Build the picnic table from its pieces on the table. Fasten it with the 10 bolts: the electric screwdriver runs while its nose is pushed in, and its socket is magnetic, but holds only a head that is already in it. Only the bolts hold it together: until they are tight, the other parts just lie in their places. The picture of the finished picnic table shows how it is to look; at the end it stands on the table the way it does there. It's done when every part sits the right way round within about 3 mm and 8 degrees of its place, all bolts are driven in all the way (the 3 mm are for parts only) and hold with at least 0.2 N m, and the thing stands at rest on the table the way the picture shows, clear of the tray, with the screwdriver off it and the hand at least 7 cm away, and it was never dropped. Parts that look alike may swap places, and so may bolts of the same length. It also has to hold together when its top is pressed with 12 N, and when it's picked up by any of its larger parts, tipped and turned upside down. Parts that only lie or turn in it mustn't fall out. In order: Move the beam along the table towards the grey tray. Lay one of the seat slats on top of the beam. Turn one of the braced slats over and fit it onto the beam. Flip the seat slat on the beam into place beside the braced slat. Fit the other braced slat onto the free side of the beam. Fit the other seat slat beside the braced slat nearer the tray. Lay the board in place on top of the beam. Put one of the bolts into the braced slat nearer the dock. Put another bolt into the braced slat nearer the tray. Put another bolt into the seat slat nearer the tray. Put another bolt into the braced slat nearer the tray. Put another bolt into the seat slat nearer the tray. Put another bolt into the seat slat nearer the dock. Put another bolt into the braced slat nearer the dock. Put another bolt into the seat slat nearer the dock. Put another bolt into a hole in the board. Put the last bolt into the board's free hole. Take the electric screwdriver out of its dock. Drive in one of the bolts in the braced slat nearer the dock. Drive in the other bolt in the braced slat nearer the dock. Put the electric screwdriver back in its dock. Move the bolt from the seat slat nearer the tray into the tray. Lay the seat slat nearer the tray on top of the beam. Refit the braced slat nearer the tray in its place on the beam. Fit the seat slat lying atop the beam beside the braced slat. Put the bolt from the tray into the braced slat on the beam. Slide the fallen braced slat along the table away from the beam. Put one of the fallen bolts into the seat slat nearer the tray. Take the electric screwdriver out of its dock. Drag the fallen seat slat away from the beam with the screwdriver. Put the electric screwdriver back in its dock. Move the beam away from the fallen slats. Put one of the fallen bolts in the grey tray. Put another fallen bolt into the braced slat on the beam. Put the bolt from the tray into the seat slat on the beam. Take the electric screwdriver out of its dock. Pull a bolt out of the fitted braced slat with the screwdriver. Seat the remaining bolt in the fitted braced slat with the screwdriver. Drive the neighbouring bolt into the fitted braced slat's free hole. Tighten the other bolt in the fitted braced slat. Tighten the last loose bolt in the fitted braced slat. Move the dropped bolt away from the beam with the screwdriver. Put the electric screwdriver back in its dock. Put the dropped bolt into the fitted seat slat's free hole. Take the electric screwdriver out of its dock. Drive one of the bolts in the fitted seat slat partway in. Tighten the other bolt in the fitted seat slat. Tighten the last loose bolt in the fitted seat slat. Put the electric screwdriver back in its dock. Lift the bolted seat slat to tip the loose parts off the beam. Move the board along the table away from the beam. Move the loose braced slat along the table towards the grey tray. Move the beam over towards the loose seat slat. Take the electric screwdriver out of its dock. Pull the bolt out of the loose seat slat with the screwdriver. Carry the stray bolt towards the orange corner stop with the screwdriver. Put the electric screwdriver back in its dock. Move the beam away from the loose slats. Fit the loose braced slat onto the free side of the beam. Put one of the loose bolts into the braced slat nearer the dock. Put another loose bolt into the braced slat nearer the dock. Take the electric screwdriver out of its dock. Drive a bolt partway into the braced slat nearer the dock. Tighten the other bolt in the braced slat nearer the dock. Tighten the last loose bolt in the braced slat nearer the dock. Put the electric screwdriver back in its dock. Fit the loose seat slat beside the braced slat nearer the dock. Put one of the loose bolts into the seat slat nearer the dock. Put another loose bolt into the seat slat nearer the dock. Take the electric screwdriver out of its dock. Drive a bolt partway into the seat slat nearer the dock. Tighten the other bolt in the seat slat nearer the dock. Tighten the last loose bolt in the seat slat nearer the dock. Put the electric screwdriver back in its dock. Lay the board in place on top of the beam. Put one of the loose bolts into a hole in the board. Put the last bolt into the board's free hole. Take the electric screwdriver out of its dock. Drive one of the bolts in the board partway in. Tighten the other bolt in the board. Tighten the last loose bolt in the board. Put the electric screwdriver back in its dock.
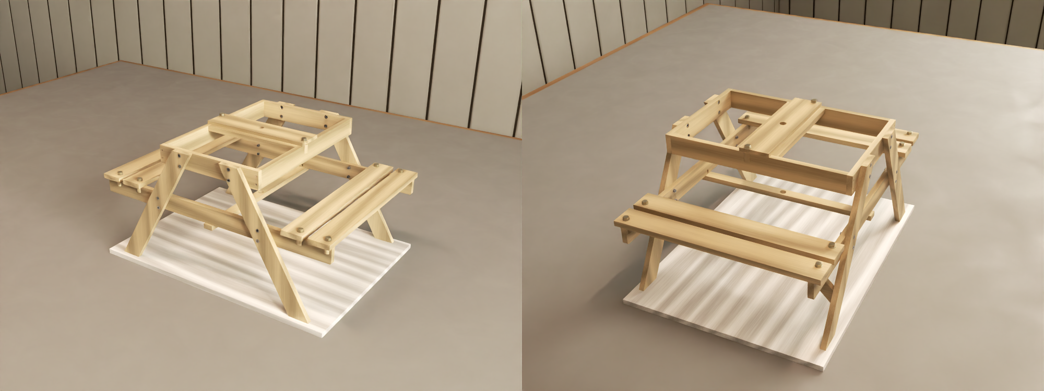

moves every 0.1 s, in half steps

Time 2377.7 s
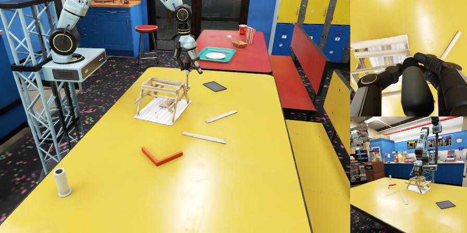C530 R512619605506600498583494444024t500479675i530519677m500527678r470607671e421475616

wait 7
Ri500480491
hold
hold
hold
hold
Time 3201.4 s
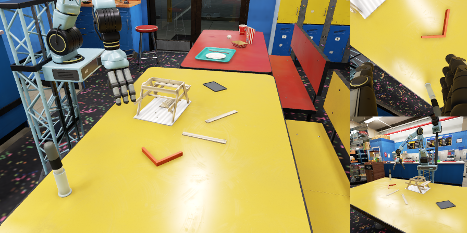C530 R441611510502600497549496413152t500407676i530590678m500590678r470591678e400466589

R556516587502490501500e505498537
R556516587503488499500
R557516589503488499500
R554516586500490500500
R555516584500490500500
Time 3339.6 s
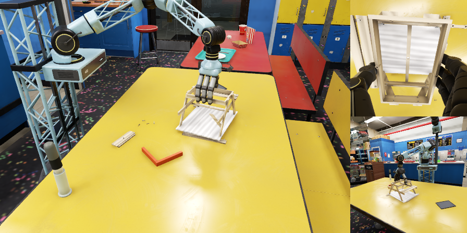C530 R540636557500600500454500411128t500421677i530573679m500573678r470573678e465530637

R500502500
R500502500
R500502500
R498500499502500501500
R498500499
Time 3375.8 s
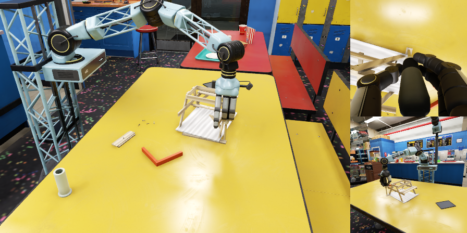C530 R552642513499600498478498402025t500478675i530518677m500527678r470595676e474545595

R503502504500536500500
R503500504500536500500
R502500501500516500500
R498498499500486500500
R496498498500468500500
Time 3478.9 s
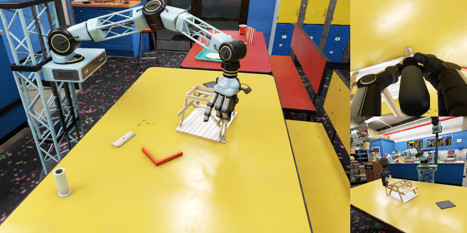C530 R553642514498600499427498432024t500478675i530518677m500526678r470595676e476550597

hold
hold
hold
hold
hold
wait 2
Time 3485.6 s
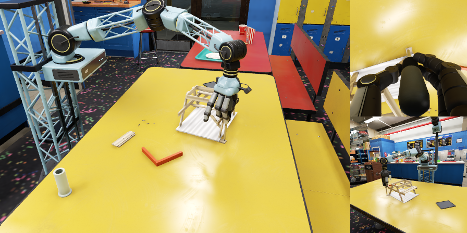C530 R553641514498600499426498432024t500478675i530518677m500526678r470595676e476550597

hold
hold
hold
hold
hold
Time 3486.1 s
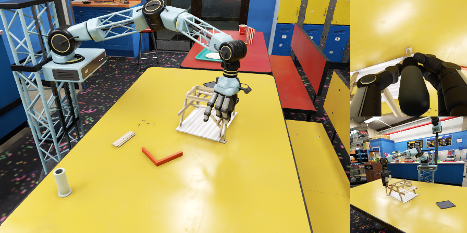C530 R553641514498600499426498432024t500478675i530518677m500526678r470595676e476550597

hold
hold
hold
hold
hold
hold
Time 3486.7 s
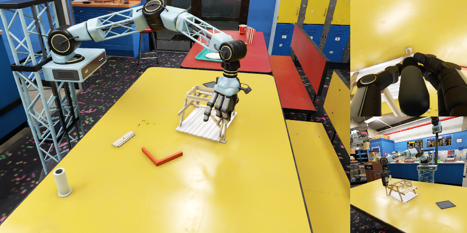C530 R553641514498600499426498432024t500478675i530518677m500526678r470595676e476550597

hold
hold
hold
hold
hold
hold
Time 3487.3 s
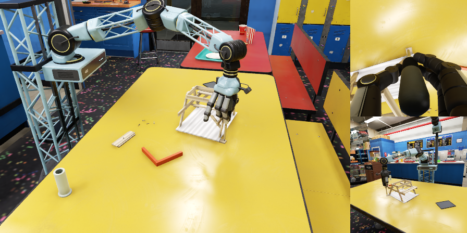C530 R553641514498600499426498432024t500478675i530518677m500526678r470595676e476550597

hold
hold
hold
hold
hold
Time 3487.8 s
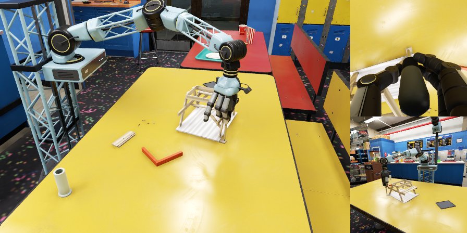C530 R553641514498600499426498432024t500478675i530518677m500526678r470595676e476550597

hold
hold
hold
hold
hold
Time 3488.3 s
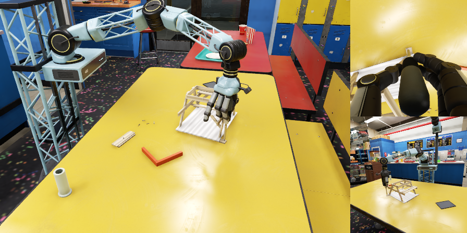C530 R553641514498600499426498432024t500478675i530518677m500526678r470595676e476550597

hold
hold
hold
hold
hold
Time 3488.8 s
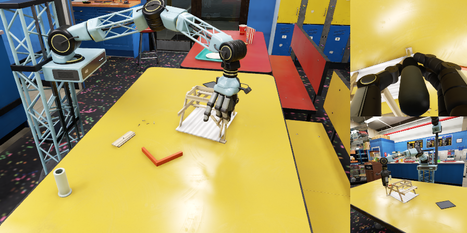C530 R553641514498600499426498432024t500478675i530518677m500526678r470595676e476550597

hold
hold
hold
hold
hold
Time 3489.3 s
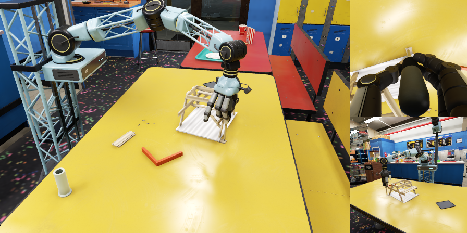C530 R553641514498600499426498432024t500478675i530518677m500526678r470595676e476550597

hold
hold
hold
hold
hold
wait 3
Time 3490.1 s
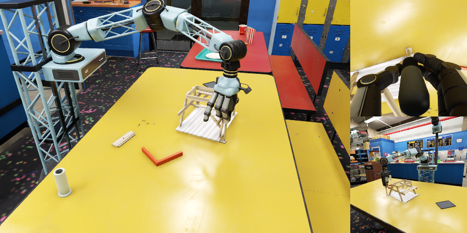C530 R553641514498600499426498432024t500478675i530518677m500526678r470595676e476550597

hold
hold
hold
hold
hold
hold
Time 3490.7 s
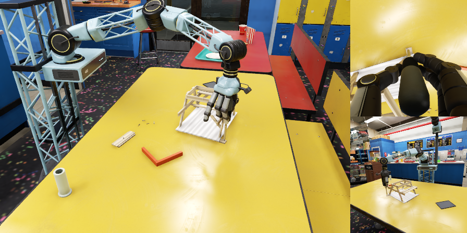C530 R553641514498600499426498432024t500478675i530518677m500526678r470595676e476550597

hold
hold
hold
hold
hold
hold
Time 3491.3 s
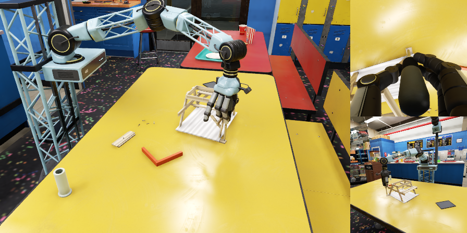C530 R553641514498600499426498432024t500478675i530518677m500526678r470595676e476550597

hold
hold
hold
hold
hold
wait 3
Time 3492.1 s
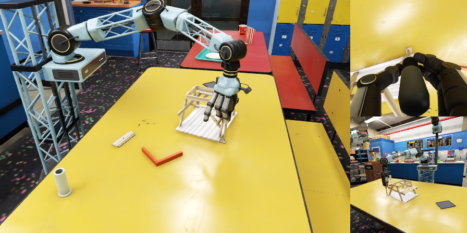C530 R553641514498600499426498432024t500478675i530518677m500526678r470595676e476550597

hold
hold
hold
hold
hold
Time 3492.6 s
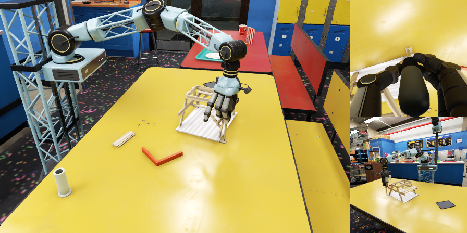C530 R553641514498600499426498432024t500478675i530518677m500526678r470595676e476550597

Rm500479493
hold
hold
hold
hold
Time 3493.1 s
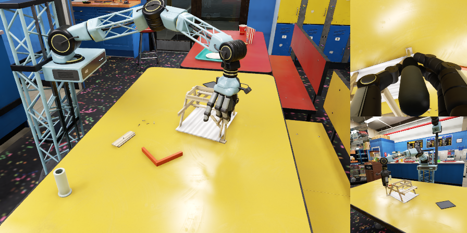C530 R553641514498600499426498432024t500478675i530518677m500526678r470595676e476550597

hold
hold
hold
hold
hold
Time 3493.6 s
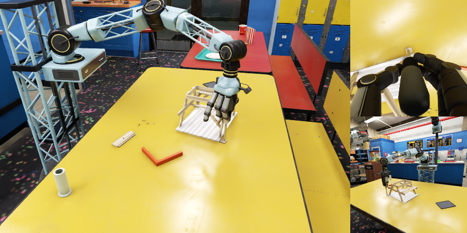C530 R553641514498600499426498432024t500478675i530518677m500526678r470595676e476550597

hold
hold
hold
hold
hold
hold
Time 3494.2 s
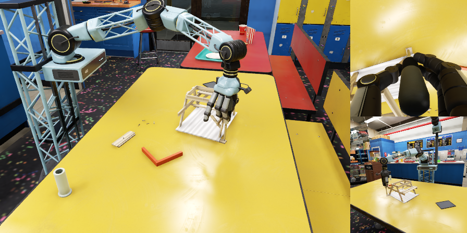C530 R553641514498600499426498432024t500478675i530518677m500526678r470595676e476550597

hold
hold
hold
hold
hold
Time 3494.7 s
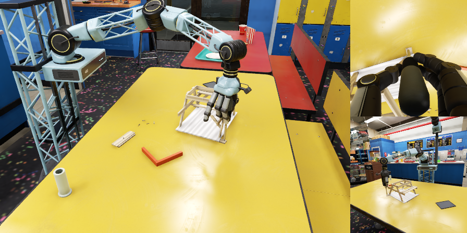C530 R553641514498600499426498432024t500478675i530518677m500526678r470595676e476550597

hold
hold
hold
hold
hold
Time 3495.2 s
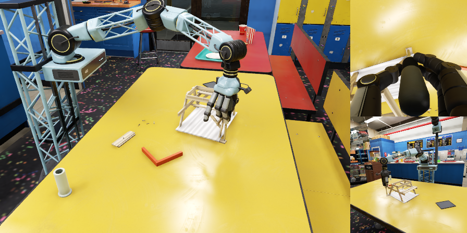C530 R553641514498600499426498432024t500478675i530518677m500526678r470595676e476550597

hold
hold
hold
hold
hold
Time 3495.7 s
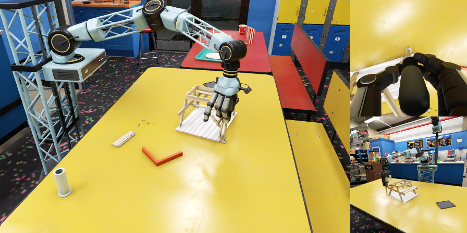C530 R553641514498600499426498432024t500478675i530518677m500526678r470595676e476550597

hold
hold
hold
hold
hold
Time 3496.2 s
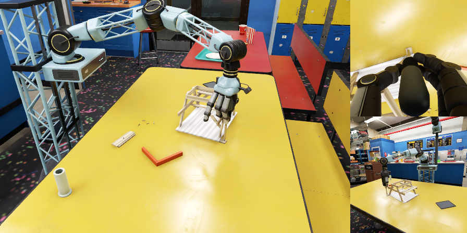C530 R553641514498600499426498432024t500478675i530518677m500526678r470595676e476550597

hold
hold
hold
hold
hold
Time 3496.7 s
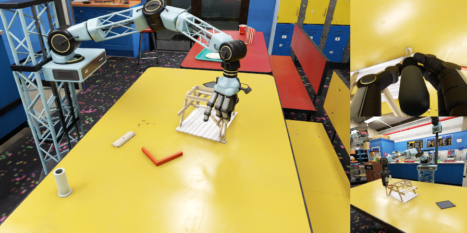C530 R553641514498600499426498432024t500478675i530518677m500526678r470595676e476550597

hold
hold
hold
hold
hold
hold
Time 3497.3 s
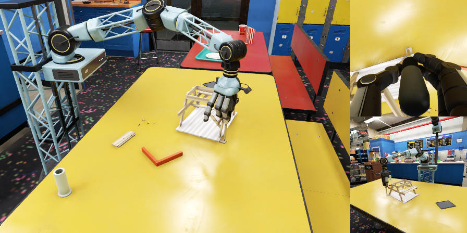C530 R553641514498600499426498432024t500478675i530518677m500526678r470595676e476550597

hold
hold
hold
hold
hold
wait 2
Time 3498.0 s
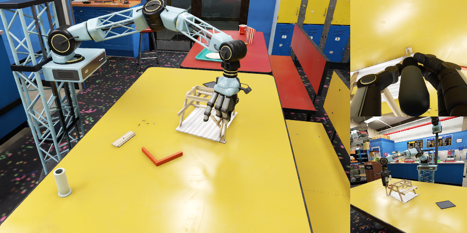C530 R553641514498600499426498432024t500478675i530518677m500526678r470595676e476550597

hold
hold
hold
hold
hold
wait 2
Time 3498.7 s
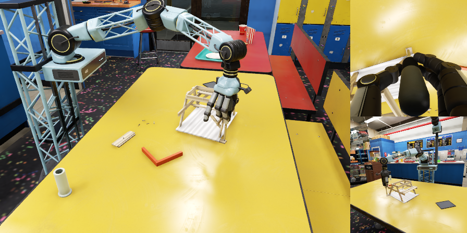C530 R553641514498600499426498432024t500478675i530518677m500526678r470595676e476550597

hold
hold
hold
hold
hold
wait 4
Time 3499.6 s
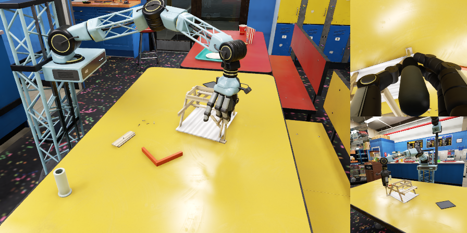C530 R553641514498600499426498432024t500478675i530518677m500526678r470595676e476550597

hold
hold
hold
hold
hold
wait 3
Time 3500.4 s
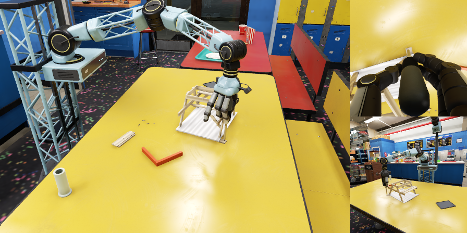C530 R553641514498600499426498432024t500478675i530518677m500526678r470595676e476550597

hold
hold
hold
hold
hold
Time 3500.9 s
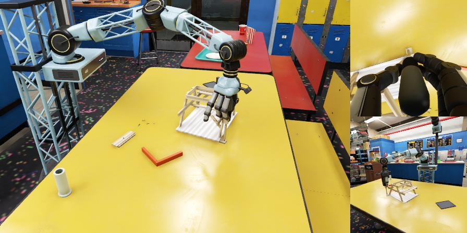C530 R553641514498600499426498432024t500478675i530518677m500526678r470595676e476550597

hold
hold
hold
hold
hold
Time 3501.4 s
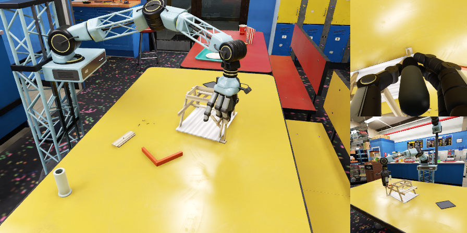C530 R553641514498600499426498432024t500478675i530518677m500526678r470595676e476550597

hold
hold
hold
hold
hold
hold
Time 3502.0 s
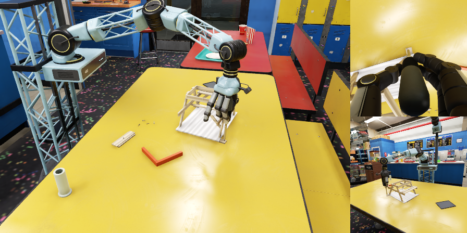C530 R553641514498600499426498432024t500478675i530518677m500526678r470595676e476550597

hold
hold
hold
hold
hold
hold
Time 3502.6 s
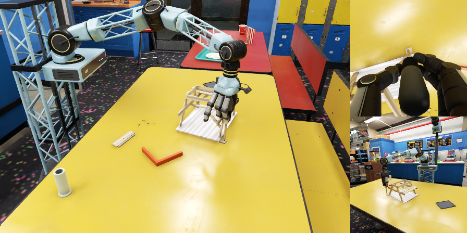C530 R553641514498600499426498432024t500478675i530518677m500526678r470595676e476550597

hold
hold
hold
hold
hold
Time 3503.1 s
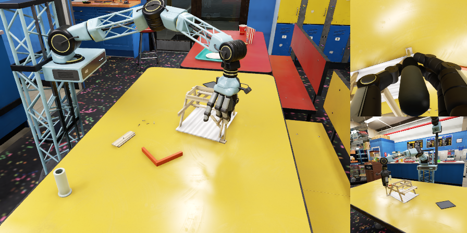C530 R553641514498600499426498432024t500478675i530518677m500526678r470595676e476550597

hold
hold
hold
hold
hold
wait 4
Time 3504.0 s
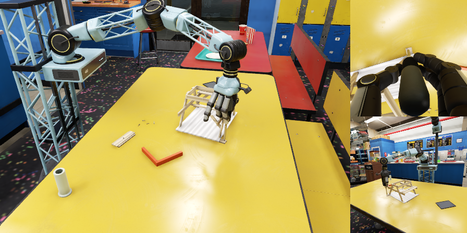C530 R553641514498600499426498432024t500478675i530518677m500526678r470595676e476550597

hold
hold
hold
hold
hold
